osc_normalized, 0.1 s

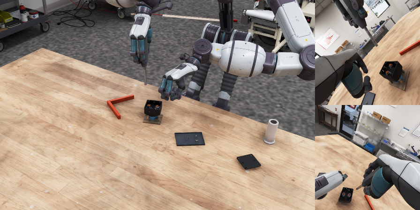R 679 -43 1043, 7 15 -99, 99 12 9, 24, tips 15 33 153, 34 77 154, 9 77 154. L 676 86 882, 44 8 -90, -87 29 -40, 2, tips 25 -42 133, 27 -75 136, 9 -54 92. Base. Camera 1772 676 1699, -71 -42 -56, -52 85 3

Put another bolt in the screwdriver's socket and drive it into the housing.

[0.013, -0.005, 0.056, -0.048, 0.038, 0.037, 0.85, 0.000, 0.000, 0.000, 0.000, 0.000, 0.000, 0.000, 0.000, 0.000, 0.026, -0.015, 0.029, 0.030, 0.055, -0.171, 0.96, 0.000, 0.000, 0.000, 0.000, 0.000, 0.000, 0.000, 0.000, 0.000, 0.000, 0.000, 0.000]
